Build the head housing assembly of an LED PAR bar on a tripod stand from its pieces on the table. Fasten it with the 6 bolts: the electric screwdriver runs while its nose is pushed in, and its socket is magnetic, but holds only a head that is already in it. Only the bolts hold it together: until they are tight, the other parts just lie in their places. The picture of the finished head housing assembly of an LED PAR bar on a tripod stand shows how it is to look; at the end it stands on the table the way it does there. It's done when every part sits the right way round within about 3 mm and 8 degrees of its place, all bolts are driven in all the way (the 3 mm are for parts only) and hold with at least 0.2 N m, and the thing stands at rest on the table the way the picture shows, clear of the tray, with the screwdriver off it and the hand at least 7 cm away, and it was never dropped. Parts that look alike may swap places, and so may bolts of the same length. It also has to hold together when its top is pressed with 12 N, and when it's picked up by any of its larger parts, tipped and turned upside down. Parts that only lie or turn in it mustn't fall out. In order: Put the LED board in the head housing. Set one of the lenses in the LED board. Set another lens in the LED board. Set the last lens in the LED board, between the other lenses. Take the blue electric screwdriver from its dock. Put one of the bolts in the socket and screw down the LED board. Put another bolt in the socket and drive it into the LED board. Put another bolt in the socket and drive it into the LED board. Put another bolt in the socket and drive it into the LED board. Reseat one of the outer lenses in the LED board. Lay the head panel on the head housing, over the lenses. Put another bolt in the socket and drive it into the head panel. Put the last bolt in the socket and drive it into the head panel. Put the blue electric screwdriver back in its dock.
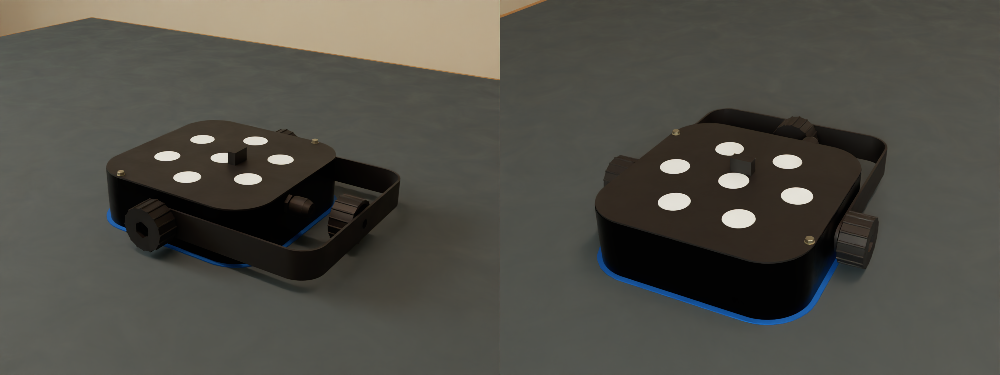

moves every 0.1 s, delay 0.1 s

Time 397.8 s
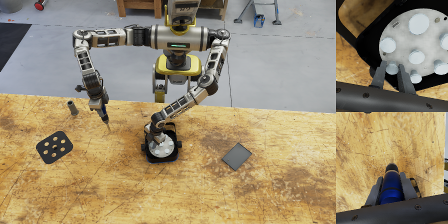C554 R420742426500600500507500600034e395690494 L475802414480597489572507431025e545722453

L500502500
L500501501
hold
hold
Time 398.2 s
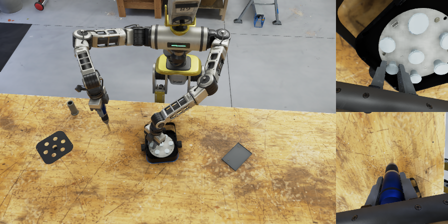C554 R420742426500600500507500600034e395690494 L475802414480597489572507431025e544722453

L500501500
hold
hold
hold
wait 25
